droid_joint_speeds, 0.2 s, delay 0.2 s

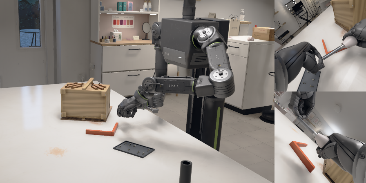R joints -4 1 -53 97 -80 -61 78, 436 31 69, 69 -12 -72, 72 -5 70, 0, tips 14 41 101, 18 46 104, 4 29 99, -11 39 103, -23 39 90. L joints 40 57 -65 116 47 -47 41, 458 150 95, -9 -20 -98, -92 40 0, 0, tips 15 -35 90, 16 -45 92, 5 -38 53, -8 -36 47, -18 -35 43. Torso joints 746. Base. Camera 1152 1484 622, -47 -84 -26, -88 48 4

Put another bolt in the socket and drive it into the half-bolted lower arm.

[-0.02, 0.03, 0.01, 0.05, 0.01, 0.00, -0.01, 1.00, 0.000, 0.000, 0.000, 0.000, 0.000, 0.000, 0.000, 0.000, 0.000, 0.000, 0.000, 0.000, 0.000, 0.000, 0.000, 0.00, 0.00, 0.00, 0.00, 0.00, 0.00, 0.00, 1.00, 0.000, 0.000, 0.000, 0.000, 0.000, 0.000, 0.000, 0.000, 0.000, 0.000, 0.000, 0.000, 0.000, 0.000, 0.000, 0.000, 0.000, 0.000, 0.00]
